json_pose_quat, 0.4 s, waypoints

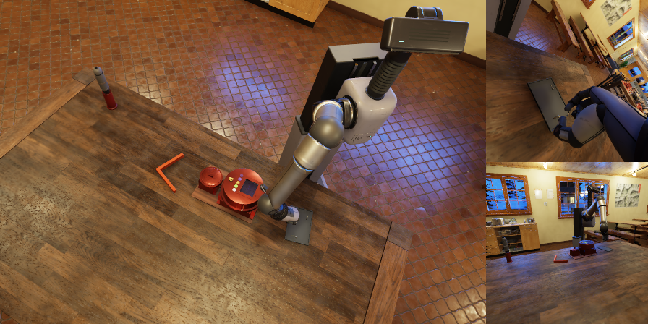R 331 -336 102, 0 0 -100, 14 99 0, 6, tips 14 26 90, 15 53 92, 5 37 62, -8 34 56. Base. Camera 675 -685 1168, -49 20 -85, 22 97 10
{"arm": {"position": [0.331, -0.336, 0.102], "rotation": [0.001, -0.070, -0.998, 0.002], "gripper": 0.006, "thumb": [0.014, 0.026, 0.090], "index": [0.015, 0.053, 0.092], "middle": [0.005, 0.037, 0.062], "ring": [-0.008, 0.034, 0.056]}, "base": [0.000, 0.000, 0.000]}

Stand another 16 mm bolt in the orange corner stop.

{"arm": {"position": [0.376, -0.290, 0.057], "rotation": [-0.003, 0.120, -0.993, 0.006], "thumb": [0.014, 0.026, 0.091], "index": [0.015, 0.053, 0.091], "middle": [0.005, 0.037, 0.063], "ring": [-0.008, 0.034, 0.055]}}
